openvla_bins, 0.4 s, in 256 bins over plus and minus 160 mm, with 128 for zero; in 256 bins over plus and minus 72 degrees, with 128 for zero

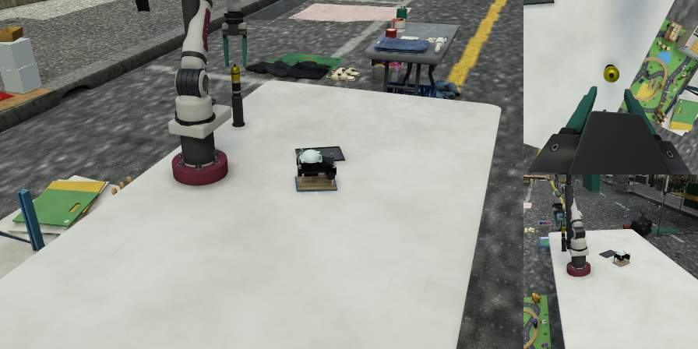R -92 -397 1914, 2 95 32, -99 -1 11, 51. Camera 1535, -4 -88 -47

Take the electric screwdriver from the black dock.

128 151 128 129 128 128 164
